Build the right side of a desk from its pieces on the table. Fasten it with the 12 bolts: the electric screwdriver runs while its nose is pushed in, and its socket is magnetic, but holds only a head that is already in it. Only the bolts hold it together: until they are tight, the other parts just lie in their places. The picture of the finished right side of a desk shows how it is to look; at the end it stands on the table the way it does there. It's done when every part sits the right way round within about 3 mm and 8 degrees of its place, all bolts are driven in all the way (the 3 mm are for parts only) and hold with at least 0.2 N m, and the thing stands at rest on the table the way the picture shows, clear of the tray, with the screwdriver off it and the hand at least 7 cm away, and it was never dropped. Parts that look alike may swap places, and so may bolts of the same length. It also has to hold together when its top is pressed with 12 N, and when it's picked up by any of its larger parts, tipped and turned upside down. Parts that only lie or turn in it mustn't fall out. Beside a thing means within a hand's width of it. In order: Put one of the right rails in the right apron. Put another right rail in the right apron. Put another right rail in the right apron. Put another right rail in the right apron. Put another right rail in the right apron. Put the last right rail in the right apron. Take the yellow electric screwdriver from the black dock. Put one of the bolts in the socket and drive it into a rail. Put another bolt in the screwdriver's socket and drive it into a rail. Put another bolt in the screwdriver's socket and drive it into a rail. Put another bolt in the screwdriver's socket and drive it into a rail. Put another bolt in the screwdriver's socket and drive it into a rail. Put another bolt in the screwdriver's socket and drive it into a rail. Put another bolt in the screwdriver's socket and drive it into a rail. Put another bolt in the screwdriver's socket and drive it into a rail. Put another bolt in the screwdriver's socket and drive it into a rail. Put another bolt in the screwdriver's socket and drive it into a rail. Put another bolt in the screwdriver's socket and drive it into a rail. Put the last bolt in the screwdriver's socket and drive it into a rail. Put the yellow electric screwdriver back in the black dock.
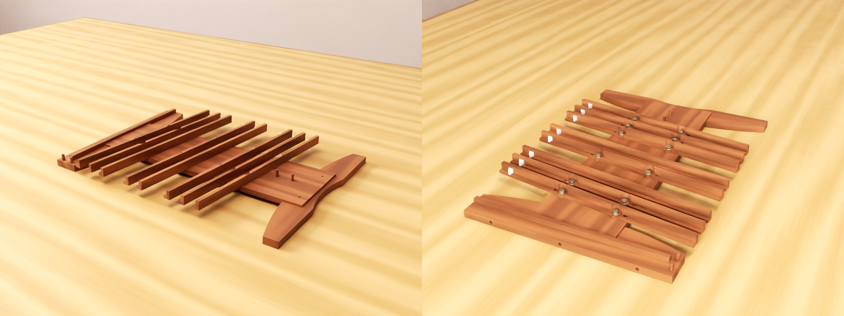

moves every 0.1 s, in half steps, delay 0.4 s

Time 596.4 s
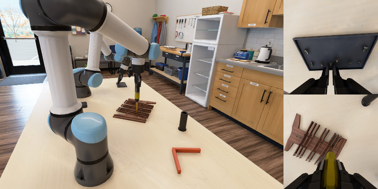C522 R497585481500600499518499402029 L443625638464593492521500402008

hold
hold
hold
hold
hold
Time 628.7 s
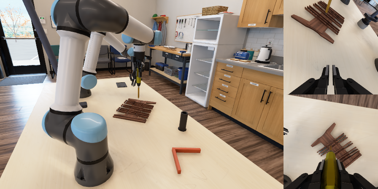C522 R498571516501600500552500414029 L483610584477575438412457481008

R502518475 L440504587548440521500
R502516490 L437506588548436519500
R501512498 L441506585546436514500
L444504587544438509500
L452508575539444506500
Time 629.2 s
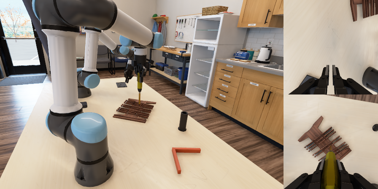C522 R500574496501600500552500414029 L467611609479590463452457423008

L462516556531456505500
L474526534523472503500
L484538512513488501500
L489540500
L494532499
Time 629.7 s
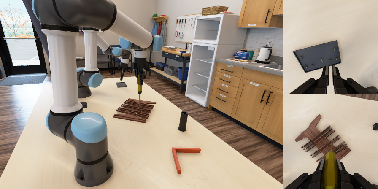C522 R500577494501600500552499414029 L451612632483598489509490401008

L498520499
hold
hold
hold
hold
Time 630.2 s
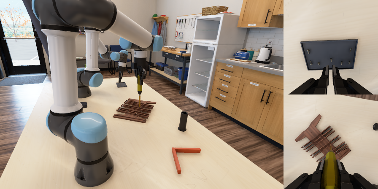C522 R500577495501600500552499414029 L447621636483598496522500403008

hold
hold
hold
hold
hold
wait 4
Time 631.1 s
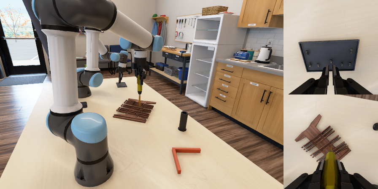C522 R500577495501600499552499414029 L447622636483598496522500402008

hold
hold
hold
hold
hold
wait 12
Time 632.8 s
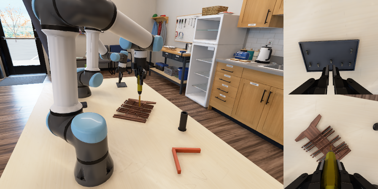C522 R500577495501600499552499414029 L447622636483598496522500402008

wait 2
R500502500
R500508500
R499510502
R499510502
R499510502
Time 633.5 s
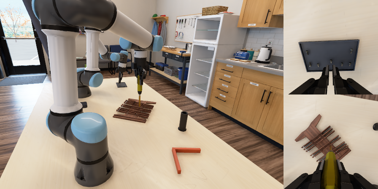C522 R500577495501600500552499414029 L447622636483598496522500402008

R499510502
R499508502
R500510500
R500510500
R500510500
